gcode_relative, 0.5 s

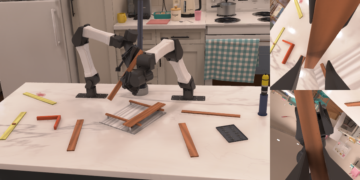R 286 9 1027, 90 37 -22, -42 61 -68, 26. L 342 -10 975, -35 -78 -51, -38 62 -69, 40. Camera 2036 417 1634, -90 -20 -38, -19 98 -6

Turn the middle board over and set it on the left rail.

T1 G91 G1 X0.0 Y0.0 Z0.0 A0.0 B0.0 C0.0 S21.2
T2 G91 G1 X-9.6 Y-3.4 Z2.3 A0.5 B0.4 C-0.1 S39.8
